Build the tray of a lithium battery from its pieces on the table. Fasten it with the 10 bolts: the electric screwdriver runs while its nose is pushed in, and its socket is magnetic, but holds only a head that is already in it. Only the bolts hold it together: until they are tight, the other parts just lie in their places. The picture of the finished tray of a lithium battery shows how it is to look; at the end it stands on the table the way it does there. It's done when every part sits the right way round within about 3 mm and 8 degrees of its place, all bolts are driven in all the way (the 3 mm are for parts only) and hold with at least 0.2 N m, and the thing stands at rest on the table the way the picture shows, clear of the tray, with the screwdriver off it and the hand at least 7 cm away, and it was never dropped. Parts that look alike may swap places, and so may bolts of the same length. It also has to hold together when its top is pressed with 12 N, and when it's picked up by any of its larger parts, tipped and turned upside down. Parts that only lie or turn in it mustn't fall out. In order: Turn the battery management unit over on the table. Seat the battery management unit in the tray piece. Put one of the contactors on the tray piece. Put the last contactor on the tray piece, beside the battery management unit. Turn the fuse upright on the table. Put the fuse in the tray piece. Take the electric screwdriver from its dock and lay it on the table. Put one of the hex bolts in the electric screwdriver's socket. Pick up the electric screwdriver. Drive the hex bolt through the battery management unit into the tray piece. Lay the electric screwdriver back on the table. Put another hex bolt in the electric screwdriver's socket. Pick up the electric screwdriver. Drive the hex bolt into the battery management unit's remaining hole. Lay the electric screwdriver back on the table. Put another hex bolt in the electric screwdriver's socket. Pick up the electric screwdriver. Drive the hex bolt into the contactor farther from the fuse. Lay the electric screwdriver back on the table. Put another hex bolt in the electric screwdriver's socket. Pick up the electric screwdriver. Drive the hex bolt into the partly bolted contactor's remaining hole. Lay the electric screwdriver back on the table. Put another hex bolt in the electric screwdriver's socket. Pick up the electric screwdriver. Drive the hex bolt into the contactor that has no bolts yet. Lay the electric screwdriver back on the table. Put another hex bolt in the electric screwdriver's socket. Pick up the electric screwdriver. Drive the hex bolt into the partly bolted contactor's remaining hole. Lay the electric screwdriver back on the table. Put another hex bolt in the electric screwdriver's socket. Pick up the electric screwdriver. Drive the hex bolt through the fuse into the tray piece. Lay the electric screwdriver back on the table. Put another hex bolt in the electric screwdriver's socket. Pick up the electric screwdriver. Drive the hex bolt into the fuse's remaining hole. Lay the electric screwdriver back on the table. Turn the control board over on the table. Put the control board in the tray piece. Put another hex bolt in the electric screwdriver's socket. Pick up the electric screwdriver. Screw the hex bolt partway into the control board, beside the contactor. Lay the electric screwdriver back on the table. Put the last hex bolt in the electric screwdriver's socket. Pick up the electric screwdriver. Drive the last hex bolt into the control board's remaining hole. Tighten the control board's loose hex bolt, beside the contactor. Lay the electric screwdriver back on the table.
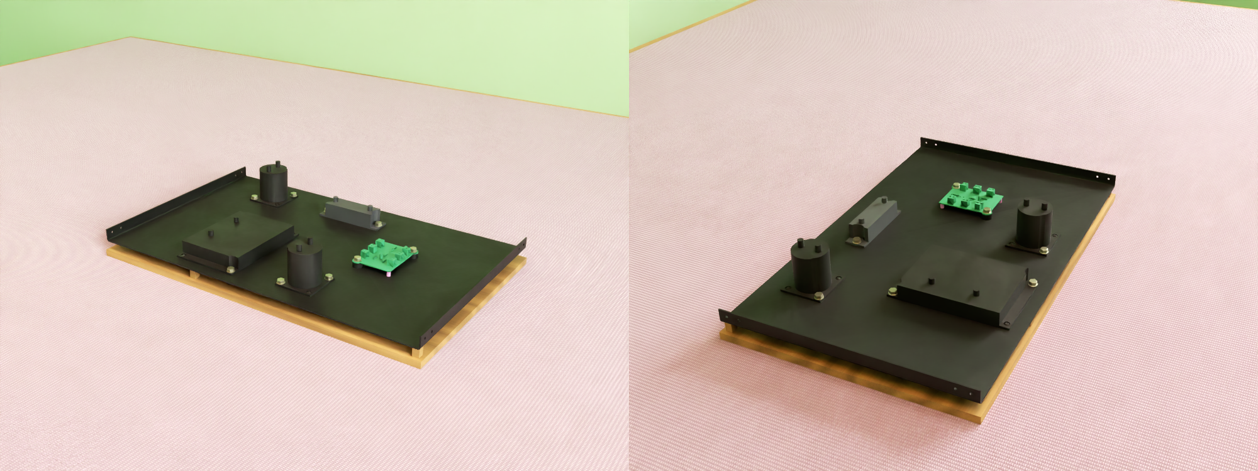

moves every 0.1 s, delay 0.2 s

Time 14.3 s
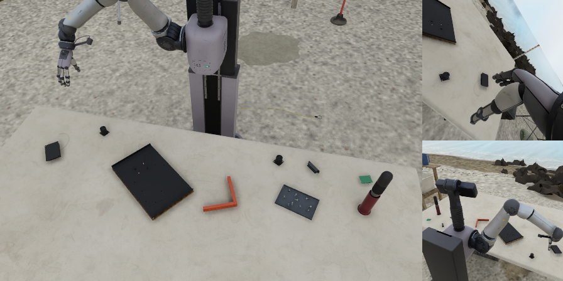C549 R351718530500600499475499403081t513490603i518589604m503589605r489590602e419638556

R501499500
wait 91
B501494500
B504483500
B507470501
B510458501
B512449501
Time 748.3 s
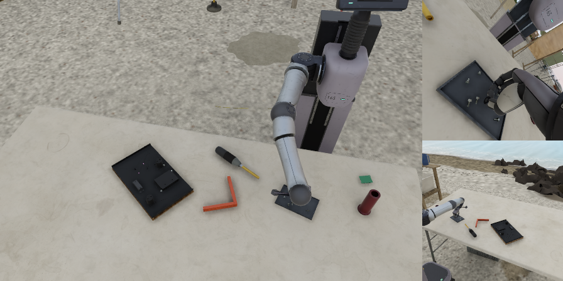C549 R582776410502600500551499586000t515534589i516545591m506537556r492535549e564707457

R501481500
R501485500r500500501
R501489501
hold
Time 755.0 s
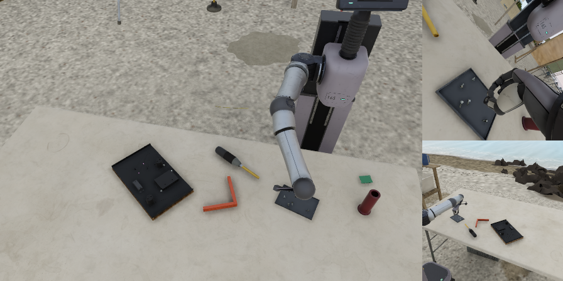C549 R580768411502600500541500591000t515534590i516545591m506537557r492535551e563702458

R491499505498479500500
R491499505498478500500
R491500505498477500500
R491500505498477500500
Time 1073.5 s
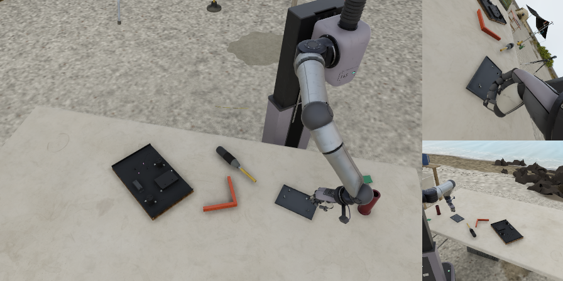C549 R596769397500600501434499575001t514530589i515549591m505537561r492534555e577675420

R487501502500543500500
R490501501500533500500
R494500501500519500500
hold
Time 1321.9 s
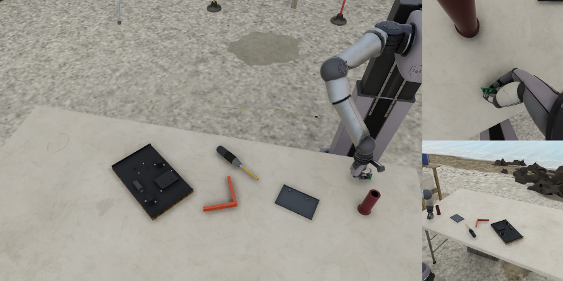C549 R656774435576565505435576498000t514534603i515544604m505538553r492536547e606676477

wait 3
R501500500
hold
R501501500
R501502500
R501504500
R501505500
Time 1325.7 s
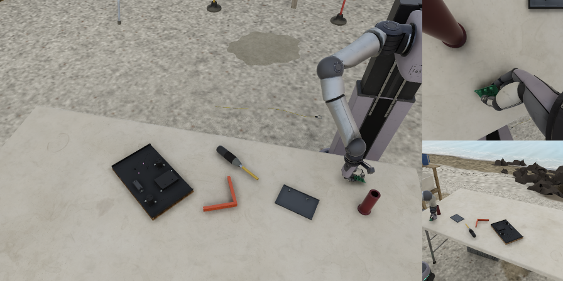C549 R646775434576565505435576498006t514526604i514553605m505538556r492535550e603676481

R510471501499500522500m500499504r500499504
R516471502499500530500t499492500m500500504r500500503e521469472
R521472501498500537500
R524474500497500541500
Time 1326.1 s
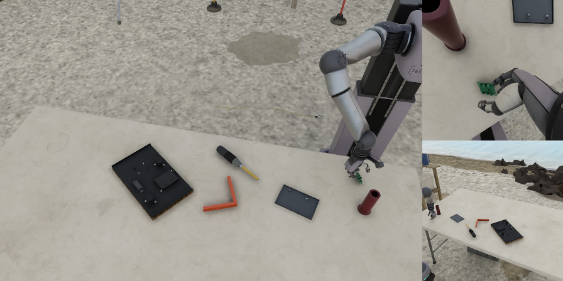C549 R648766435560580505420560498027t513512604i513567605m505536560r492534554e606667477

R526474500497500542500
R527475501497500542500
R522481501497500531500
R513489501498499518500
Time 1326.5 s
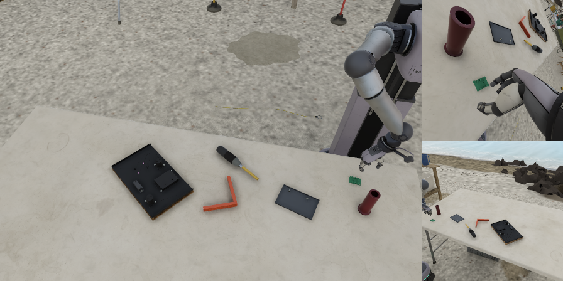C549 R655759435515599502401515497029t512510604i513568605m505537562r492534555e625660460

R505496501
hold
hold
hold
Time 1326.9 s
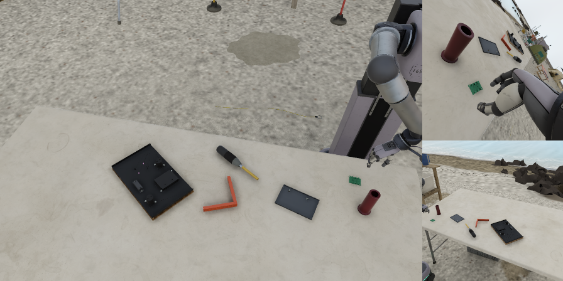C549 R657756435499600501400499496029t512510604i513568605m505537562r492534555e633659455

hold
hold
hold
hold
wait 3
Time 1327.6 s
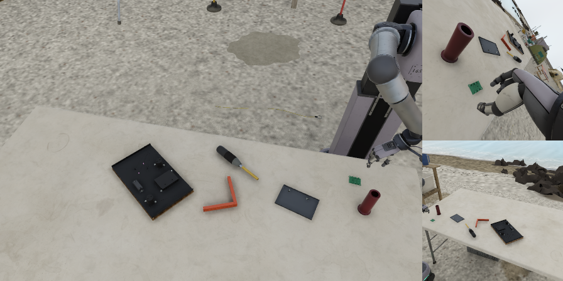C549 R658756435499600501400499496030t512510604i513568606m505537562r492534555e633659455

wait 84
Ri500501501
Rt500496501i500505501
Rt500489501i500513500
Rt500483500i500517499
Rt500483499i500516498
hold
hold
hold
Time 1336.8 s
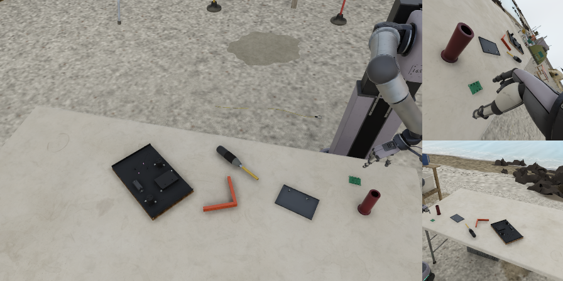C549 R658756435499600501400499496056t512493604i512587604m505537562r492534555e633659455

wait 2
Rt500504501i500498501
R497499500500490500500t501510499i500491500
R492499499500477500500t500515494i500489496
R488499499500466500500t500515488i500487490e486488510
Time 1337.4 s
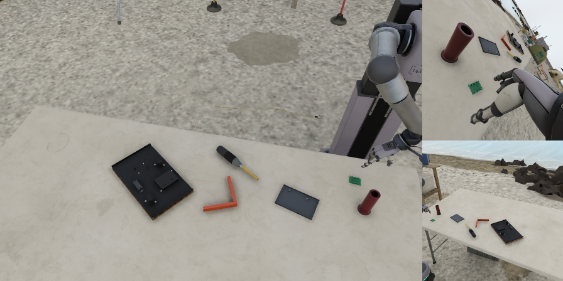C549 R658756435499600501400499495058t512491603i512588604m505537562r492534555e633659455

R486500500500462500500t500511488i500489487
R486499501500461500500t500502499i500498499
R486499501500461500500t501504499i501495499m500500498r500500498
R487498501500460500500t501506499i501494499m500500497
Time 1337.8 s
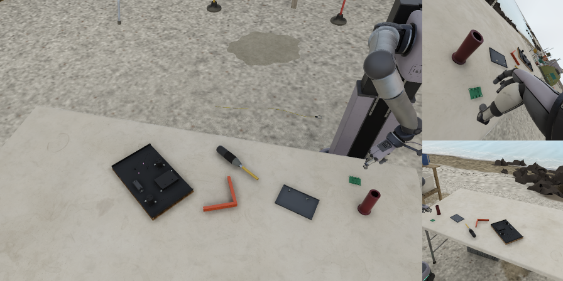C549 R653756435499600501409499458032t512509593i513570594m505537562r492534555e628654459

R486499501500460500500r500500497
R486499500500461500500m500500497
R487499500500462500500t499497498i499503497m500500502r500500502e477490523
R491499500500471500500m500500503
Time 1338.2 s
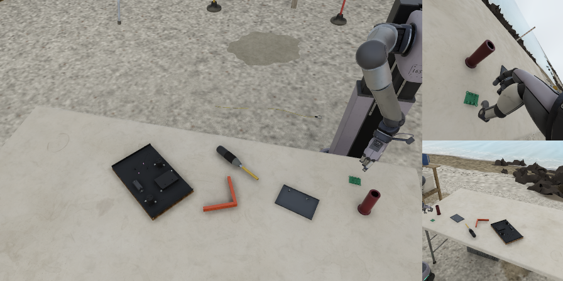C549 R647756435499600500439500421024t513514593i513565594m505537559r492534553e622649465

Rt500496498m500500504
Ri500501500
hold
hold
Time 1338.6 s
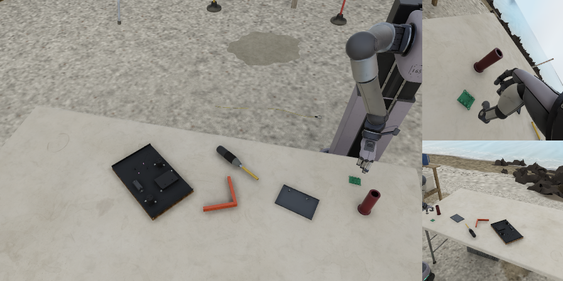C549 R643756434499600500466500406029t513511591i513568591m505537562r492534555e617647470

hold
hold
hold
hold
hold
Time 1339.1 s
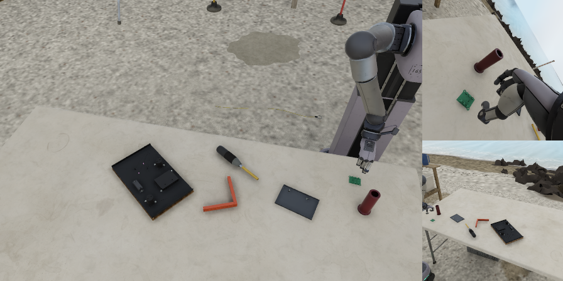C549 R643756434499600500466500406029t513511591i513568592m505537563r492534555e617647470

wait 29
R501504500
R502515501
R502525502
R502532502500499501500
R501529501
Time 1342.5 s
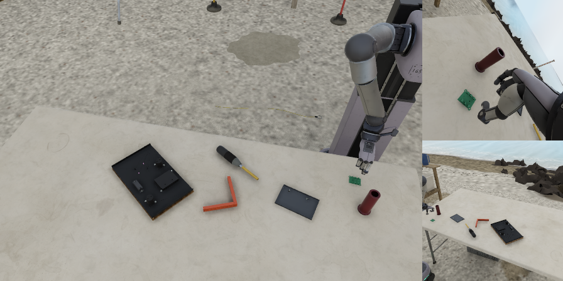C549 R643760434499600500466500406029t513511591i513568592m505537563r492534555e617651468

R501519501
hold
hold
hold
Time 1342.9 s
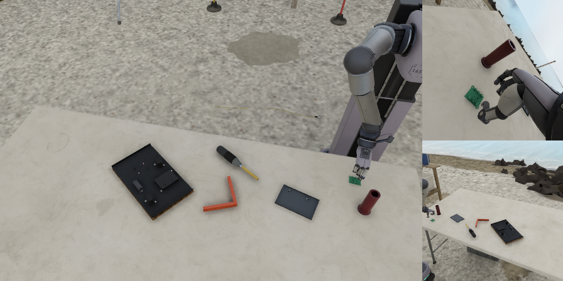C549 R643768435498600500467500406029t513511591i513568592m505537563r492534555e618658465

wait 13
R500508500
R499520500
R500529500
R501533500
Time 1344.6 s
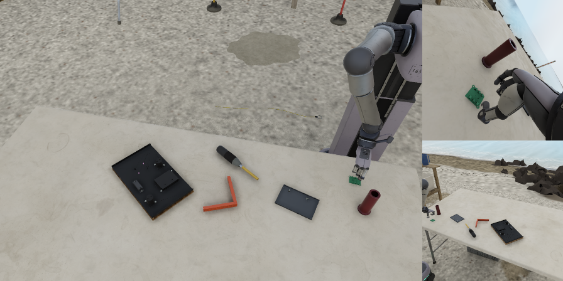C549 R643770435498600500466499406029t513511591i513568592m505537563r492534555e618661465

R501525500
R501514501
hold
hold
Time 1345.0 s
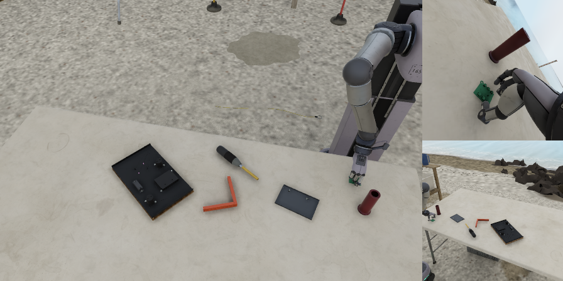C549 R643779435498600500466500406029t513511591i513568592m505537563r492534555e619668463

hold
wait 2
R501500500e497502503
R501503500
R501505499
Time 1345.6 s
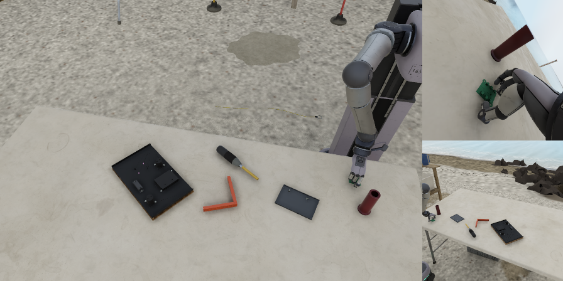C549 R643780435498600500466499406029t513511591i513568592m505537563r492534555e619670463

R500505499
R500506499
R500506500
R501499500
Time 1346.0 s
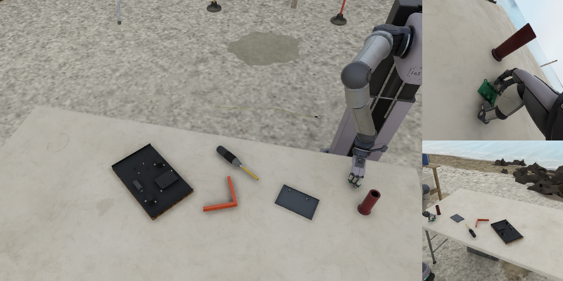C549 R643782434498600500466499406029t513511591i513568592m505537563r492534555e619672463

hold
hold
hold
Ri500501500
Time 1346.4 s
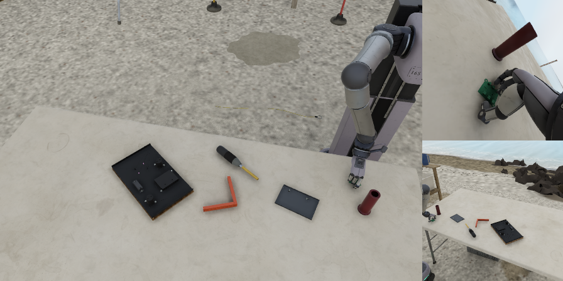C549 R643782434498600500466499406029t513511590i513568591m505537563r492534555e619671463

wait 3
R501500500
R501502500
Rt500503500i500499500
Ri500497500m500500499r500500499
R501502500t500504500i500496500m500500497r500500497
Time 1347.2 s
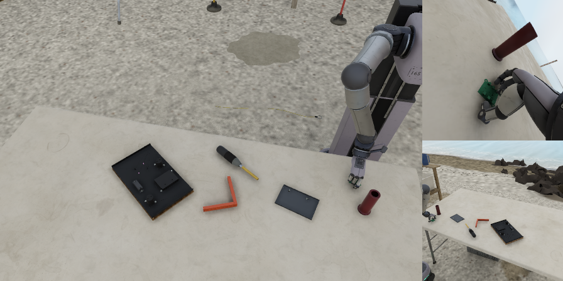C549 R643782434498600500466499406029t513511590i513568591m505537563r492534555e619672463

hold
Rt501504500i501496500m500500497
Rm500500497r500500498
Rr500500498
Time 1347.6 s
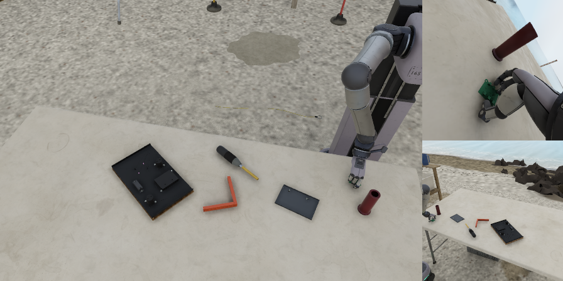C549 R643782434498600500466499406025t513514590i513565591m505537560r492534552e619672463

Rt501503500i500498500m500500497r500500498
Ri500498500r500501498
Rt500502500i500497500m500500498
Rt500502500
